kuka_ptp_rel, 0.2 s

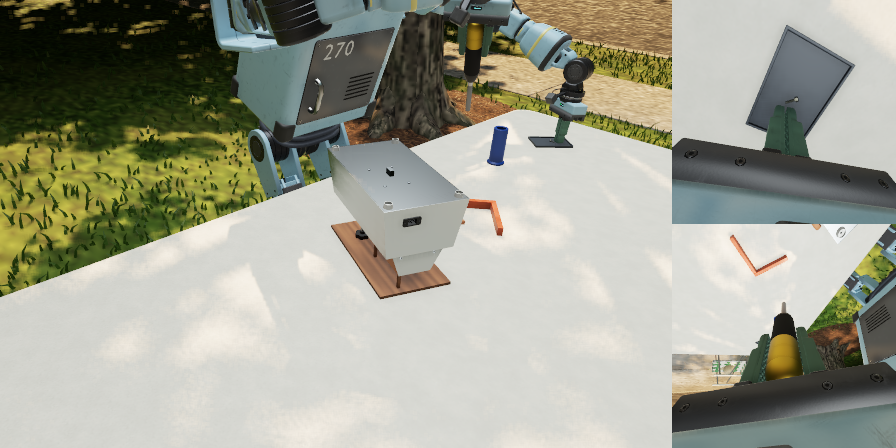R joints 117 27 -75 84 120 -92 125, 478 -51 397, -25 43 -87, -88 -48 1, 31. L joints 52 76 -56 71 88 -66 -128, 380 626 16, -2 -5 -100, -88 48 0, 2. Torso joints 457. Base. Camera 1072 -947 620, -63 59 -51, 67 74 1

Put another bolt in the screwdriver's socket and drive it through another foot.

R: PTP_REL {A1 0.00, A2 0.05, A3 0.01, A4 0.08, A5 0.01, A6 0.01, A7 0.02}
R: GRIP(0.1)
L: PTP_REL {A1 0.27, A2 1.75, A3 0.56, A4 2.55, A5 0.42, A6 -1.03, A7 -0.28}
L: GRIP(0.4)
